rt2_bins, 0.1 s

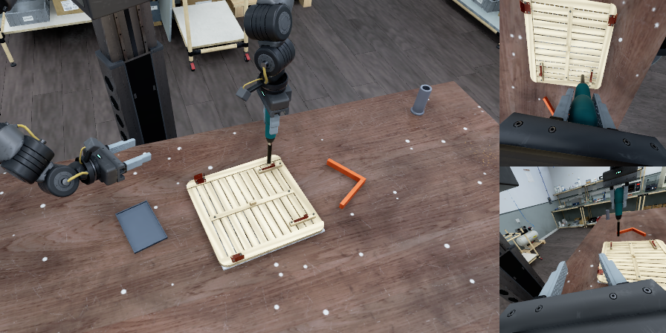R 428 -250 219, -8 97 -22, 100 9 1, 59. L 582 61 243, 0 0 -100, -93 36 -1, 34. Base. Camera 1200 -515 1007, -52 43 -74, 63 78 1

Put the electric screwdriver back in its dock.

0 129 131 128 128 128 130 117 128 132 128 128 128 131 254 144 128 131
